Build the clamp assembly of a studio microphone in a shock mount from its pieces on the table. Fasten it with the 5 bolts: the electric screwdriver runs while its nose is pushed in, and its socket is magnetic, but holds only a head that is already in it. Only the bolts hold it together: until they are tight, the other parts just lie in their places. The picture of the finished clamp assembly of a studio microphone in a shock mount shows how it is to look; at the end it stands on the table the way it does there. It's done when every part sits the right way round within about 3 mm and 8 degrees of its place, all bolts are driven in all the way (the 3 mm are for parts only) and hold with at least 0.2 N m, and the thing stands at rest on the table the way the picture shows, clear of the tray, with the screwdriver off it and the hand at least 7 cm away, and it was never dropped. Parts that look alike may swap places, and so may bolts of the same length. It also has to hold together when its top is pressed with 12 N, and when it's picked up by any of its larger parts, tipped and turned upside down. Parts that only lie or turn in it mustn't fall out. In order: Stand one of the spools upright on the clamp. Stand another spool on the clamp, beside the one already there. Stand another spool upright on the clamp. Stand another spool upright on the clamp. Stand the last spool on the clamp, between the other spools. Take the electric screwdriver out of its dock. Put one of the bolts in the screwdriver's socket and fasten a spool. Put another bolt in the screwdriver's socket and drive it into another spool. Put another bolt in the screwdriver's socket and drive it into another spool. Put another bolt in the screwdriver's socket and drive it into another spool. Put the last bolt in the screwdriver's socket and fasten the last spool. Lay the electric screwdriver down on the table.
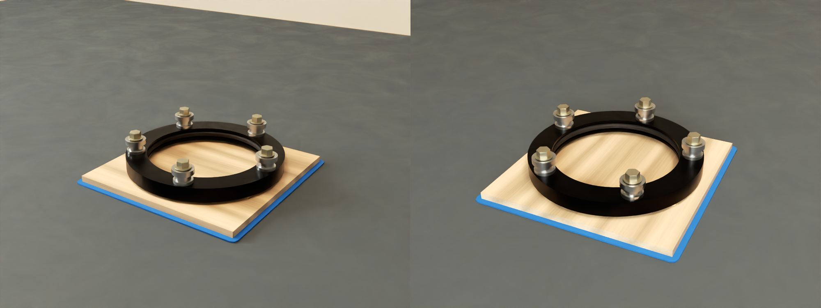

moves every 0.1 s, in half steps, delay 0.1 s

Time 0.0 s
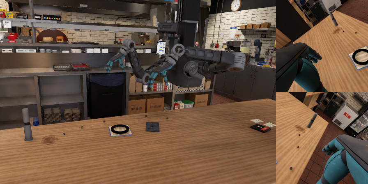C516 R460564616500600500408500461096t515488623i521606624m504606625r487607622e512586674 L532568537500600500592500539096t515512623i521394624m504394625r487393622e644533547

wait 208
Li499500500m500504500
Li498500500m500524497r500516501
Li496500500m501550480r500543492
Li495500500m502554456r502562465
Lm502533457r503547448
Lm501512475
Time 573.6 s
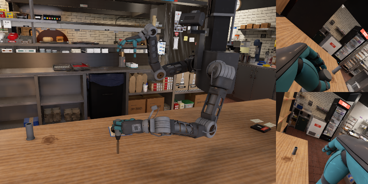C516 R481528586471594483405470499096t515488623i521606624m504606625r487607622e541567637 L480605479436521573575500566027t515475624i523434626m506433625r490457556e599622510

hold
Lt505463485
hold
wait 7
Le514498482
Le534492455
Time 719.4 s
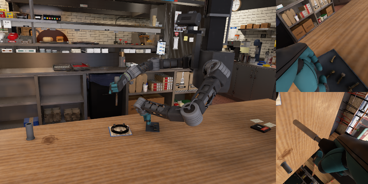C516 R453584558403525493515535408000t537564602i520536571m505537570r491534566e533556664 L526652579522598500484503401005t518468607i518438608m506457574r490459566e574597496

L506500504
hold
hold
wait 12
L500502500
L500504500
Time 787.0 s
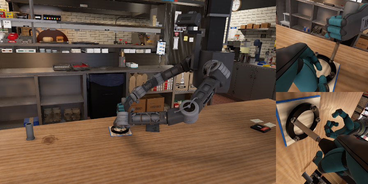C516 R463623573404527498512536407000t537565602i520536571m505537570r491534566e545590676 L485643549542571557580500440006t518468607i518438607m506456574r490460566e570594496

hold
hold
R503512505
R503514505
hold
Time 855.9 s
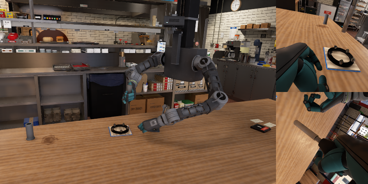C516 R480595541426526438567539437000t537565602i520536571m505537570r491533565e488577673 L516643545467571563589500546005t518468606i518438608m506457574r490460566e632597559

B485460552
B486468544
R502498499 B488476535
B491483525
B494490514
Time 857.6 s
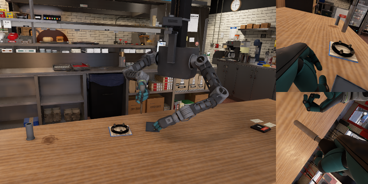C516 R500595542439526425578538450000t537565602i520536571m505537570r491533565e482577673 L535643552456571556578500562005t518468606i518438608m506457574r490460566e647597593

L499494503499496498500t500497499i500503499m500499499r500500499
L500488509497492495500t500495498i500505498m501500497r500500497
L498478519498484492500t499500500i500501500m500500501r500500501
L498468523497478488500t500502501i500499501m500500502r500500501
L501468530496472487500
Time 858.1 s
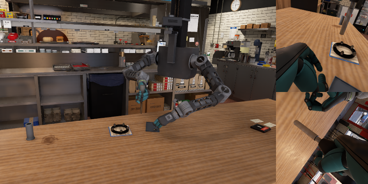C516 R500595542439526425578538450000t537565602i520536571m505537570r491533565e482577673 L534639555455574551572497569001t517465606i518440607m506457573r490460565e651594592

L503470534496470487500
L504478536497468486500
L503486534497468484500
Ri502509484 L501492533495468485500
L502496532495468485500
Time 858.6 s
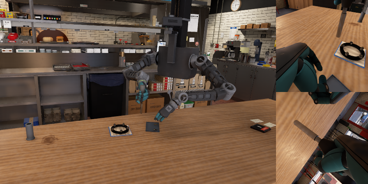C516 R500595542439526425578538450000t537565602i520536571m505537570r491533565e482577673 L535634564454582534549492587004t518467607i518439608m506457574r490460566e658589592

L503496534495468485500
L505498533495468485500
L505506533495468485500
L506512535495468485500e470524506
L506516535495468485500
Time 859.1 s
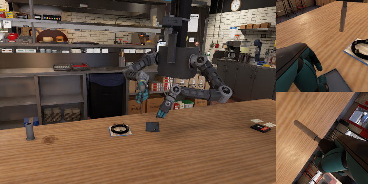C516 R500595542439526425578538450000t537565602i520536571m505537570r491533565e482577673 L537634573458589516520492598004t518467607i518439608m506457574r490460566e654595594

L505518533497468484500
L503524534497468484500
L503530534495468485500
L505538533495468485500
L504542531497470484500
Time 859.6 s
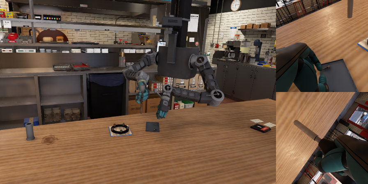C516 R500594542439526425578538450000t537565602i520536571m505537570r491533565e482577673 L539641581468595500488496599004t518467607i518439608m506457574r490460566e643604598

L502544528497472484500
L501544524496474487500
L501536520497482490500e468514516
L499524512497488495500
L500510504
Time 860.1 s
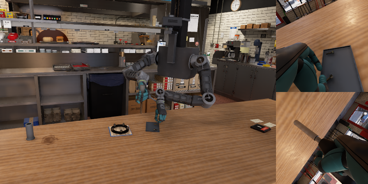C516 R499594542439526425578538450000t537565602i520536571m505537570r491533565e482577673 L540652588480598492466501594004t518467607i518439608m506457574r490460566e632611604

hold
L500500500
Ri501509483
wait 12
L497502499500498500500
L496502500500496500500
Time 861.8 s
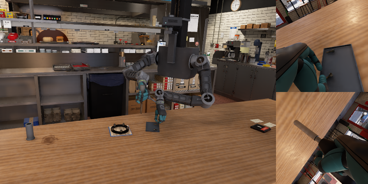C516 R500595542439526425578538450000t537565602i520536571m505537570r491533565e482577673 L540653588481598491464502593004t518467607i518439608m506457574r490460566e630612605

L493504499500494500500
L493508499500494500500
L494508501500494500500
L495508503500494500500
L496510502
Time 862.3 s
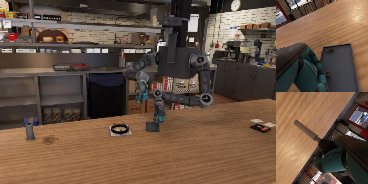C516 R500594542439526425578538450000t537565602i520536571m505537570r491533565e482577673 L538654588481598490460502591004t518467607i518439608m506457574r490460566e628613606

L499510498500498500500
L499510498
Rm502506480 L500508500
L500508500
L500508500
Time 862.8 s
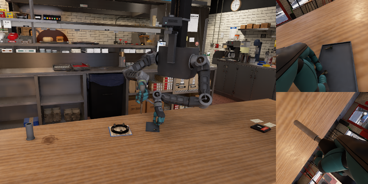C516 R500594542439526425578538450000t537565602i520536571m506537570r491533565e482577673 L538657588481598490458502591004t518467607i518439608m506457574r490460566e627613607

L500506500
L498506501
L500500500
hold
hold
Rm501506480
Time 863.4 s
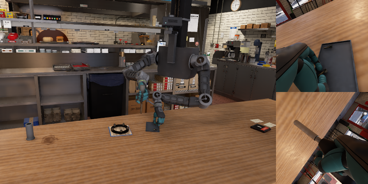C516 R500595542439526425578538450000t537565602i520536571m505537570r491533565e482577673 L538658588481598490458502591004t518467606i518439608m506457574r490460566e627614608

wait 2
Lt500499500i500501500
L497500499t500498499i500502499
Lt500496498i500504498m500500498r500500498
Lt501495498i501505498m500500497r500500497
Lt501495498m500500497r500500497
Ri502509484 Lt500496499i500503499m500500497r500500497
L500500500t500497499i500503499m500500497r500500497
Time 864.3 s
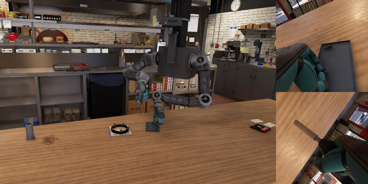C516 R500595542439526425578538450000t537565602i520536571m505537570r491533565e482577673 L538658588481598490458502591000t518461604i519444606m506457571r490460563e627614608

Lm500500497r500500497
L500502500t500497499i501503499m500500497r500500497
Li501504499m500500497r500499497
L500502500m500500497
Lt500498500i500503499m500500497r500499498
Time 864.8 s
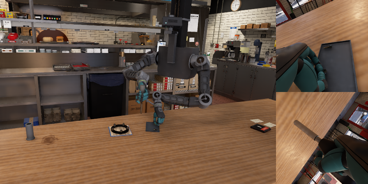C516 R500594542439526425578538450000t537565602i520536571m505537570r491533565e482577673 L538658588481598490458502591000t518460604i519445606m506457566r490459558e627614608

Lt500499500i500501499m500499498r500499499
Lt500497499i500503498r499499499
Lt500496499m500499499r499499499
Li501504499
Li501504498
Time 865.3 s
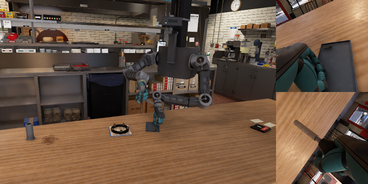C516 R500594542439526425578538450000t537565602i520536571m505537570r491533565e482577673 L538658588481598490458502591000t518460604i519445606m506455563r489457556e627614608

hold
hold
hold
hold
hold
hold
hold
Ri501509483
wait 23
Rr501509480
hold
Lt501497499
hold
hold
hold
hold
hold
hold
Rr500509480
hold
hold
hold
hold
hold
Ri502509484
hold
Rm500506480
hold
hold
hold
hold
Rm501506480
hold
hold
hold
hold
hold
Rm502506480
hold
hold
hold
hold
Ri501509483
hold
hold
Lt501492496i501509495m500500501r500500501
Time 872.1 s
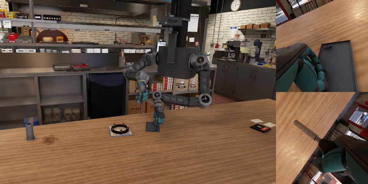C516 R500594542439526425578538450000t537565602i520536571m506537570r491533565e482577673 L538658588481598490458502591000t519460605i519445607m506455563r489457556e627614608

L499498498t502486492i503514491
L501492497t502484491i503515490
L501482497i504516489
Rm501506480 L502472499497500504500t502484490m500500499r500500499
L502466499496500511500
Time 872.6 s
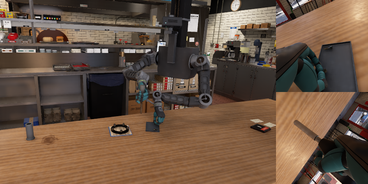C516 R500595542439526425578538450000t537565602i520536571m506537570r491533565e482577673 L538656588481598490458502591000t519459605i519445607m506455564r489457557e627613607

L503466501494500519500
L504468503490500525500
L504468503487500528500
L504472500487500528500
L504478498491500522500e531494496
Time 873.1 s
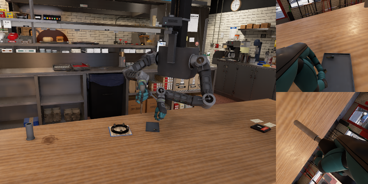C516 R500595542439526425578538450000t537565602i520536571m505537570r491533565e482577673 L538647588464592482458501591000t519459605i519445607m506455563r489457556e634613607

L502486499494500516500
L497492499496500511500
hold
L500500500
hold
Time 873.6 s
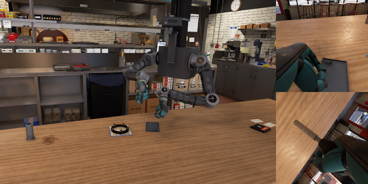C516 R500595542439526425578538450000t537565602i520536571m505537570r491533565e482577673 L538643588452585478458500591000t519459605i519445607m506455563r489457556e639612607

hold
hold
B503504507
B509514523
B515526540
B519532550
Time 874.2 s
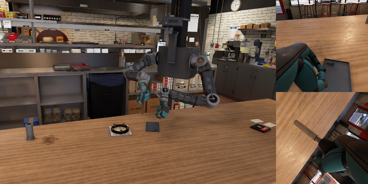C516 R504595538441526423579539453000t537565602i520536571m505537570r491533565e484577667 L541643585452585477456499590000t519459605i519445607m506455563r489457556e643612606

B520529548
B516521536
B508510517
hold
hold
